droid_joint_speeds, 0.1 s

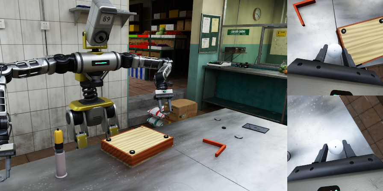R joints 57 85 -97 78 -97 22 20, 410 -600 45, 48 -15 -86, -30 -95 0, 47. L joints 71 72 -85 125 -121 58 40, 439 248 174, 47 -17 -86, -34 -94 0, 47. Torso joints 438. Base. Camera 1377 -626 587, -77 58 -25, 60 80 2

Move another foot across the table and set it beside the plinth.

[0.26, 0.43, 0.35, 0.57, -0.17, 0.62, 0.10, 0.66, 0.00, 0.00, 0.00, 0.00, 0.00, 0.00, 0.00, 0.66, 0.000, 0.000, 0.000, 0.00]
